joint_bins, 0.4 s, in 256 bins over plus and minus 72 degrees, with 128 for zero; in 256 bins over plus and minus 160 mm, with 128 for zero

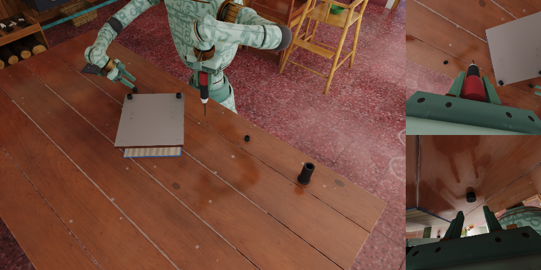R joints 67 27 -60 80 -120 116 53, 470 -88 57, -46 47 -75, -71 -70 0, 44. L joints 132 68 -100 99 -126 134 -3, 473 400 304, 0 0 -100, 25 -97 0, 37. Torso joints 244. Base. Camera 1098 976 972, -49 -46 -74, -68 74 -1

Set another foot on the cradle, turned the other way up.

127 128 128 127 128 127 128 103 128 128 128 128 128 128 128 0 128 128 128 128
